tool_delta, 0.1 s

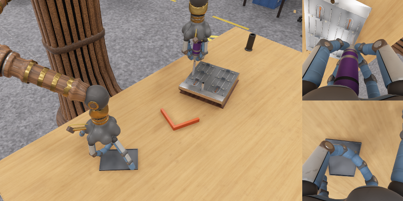R -176 841 623, -1 100 0, 59 0 81, 0, tips 0 -7 163, 134 0 167, 0 7 163, -134 0 167. L 209 678 1057, 5 100 1, -82 5 -57, 18, tips 0 19 177, 24 0 178, 1 -18 177, -15 0 177. Base. Camera 1630, 0 68 74, 100 0 0

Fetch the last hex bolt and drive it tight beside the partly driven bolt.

R497498496500500500500t500502499i500500500m500497498r500500500 L500500499500500500485t503484490i463499473m508523484r509499496 B500500500
